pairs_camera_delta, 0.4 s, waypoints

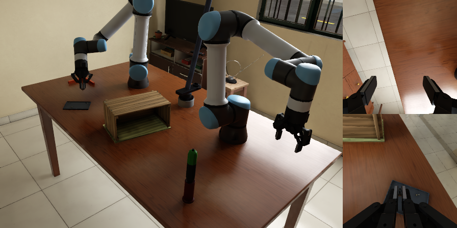R -524 -169 1769, 12 97 -22, -91 3 -40, 6. L 429 106 1105, -4 87 50, -50 -45 74, 84. Camera 1638, 4 -87 -49

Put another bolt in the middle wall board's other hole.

R: position x=+74 y=-71 z=-63 rotation rx=+8.3 ry=-22.1 rz=+4.7 grip=-6 | L: position x=+0 y=+0 z=+0 rotation rx=-0.1 ry=+0.1 rz=-0.3
